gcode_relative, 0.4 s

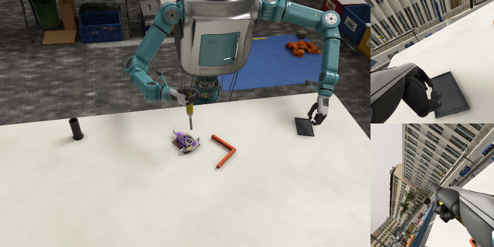R 537 -185 1062, -8 98 18, 100 8 3, 0, tips 67 94 80, 22 37 67, 5 33 57. L 540 378 791, 0 -30 -95, -100 8 -2, 5, tips 18 -32 106, 18 -61 108, 7 -43 74. Base. Camera 1457 -476 1876, -67 16 -72, 20 98 4

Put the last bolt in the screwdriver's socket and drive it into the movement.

T2 G91 G1 X-1.4 Y9.5 Z-17.9 A-0.2 B0.7 C0.0 S5.1
